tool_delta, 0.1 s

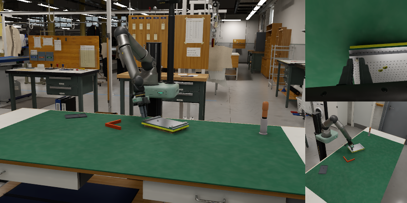R -48 464 1861, 20 96 -22, 66 3 75, 11. Base. Camera 532, 0 20 98, 100 -1 0

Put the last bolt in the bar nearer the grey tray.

R494500485500500500500 B500500500
